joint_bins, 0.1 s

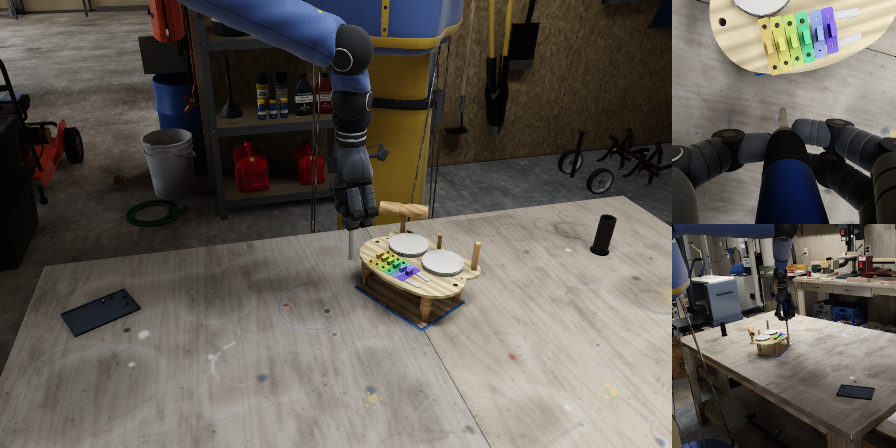R joints 83 12 -107 99 -72 -11 136, 661 93 219, 3 1 -100, 77 64 3, 11, tips 0 -19 157, 15 15 159, -15 14 160. Torso joints 946. Base. Camera 1640 344 793, -83 -24 -50, -28 96 0

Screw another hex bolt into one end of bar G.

128 135 126 129 131 128 126 1 128 128 128 128 128 128 128 128 128 130 128 128 128
